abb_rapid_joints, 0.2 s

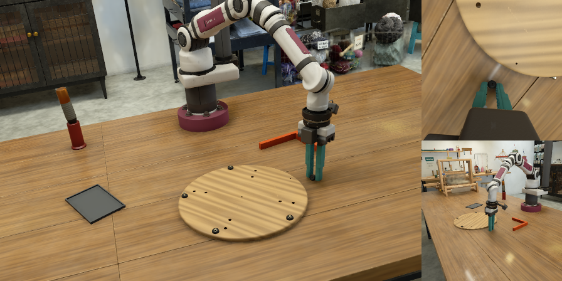R joints -22 60 71 -21 57 70, 480 169 15, 4 -6 -100, -87 -49 0, 16. Camera 1395 -280 634, -88 19 -45, 26 96 -10
MoveAbsJ [-21.6,59.5,70.9,-21.4,57.2,70.5], vmax, fine, tool0;
g_MoveTo 15.6;

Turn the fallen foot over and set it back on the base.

MoveAbsJ [-19.6,60.5,69.4,-16.1,58.8,64.3], vmax, fine, tool0;
g_MoveTo 12.7;
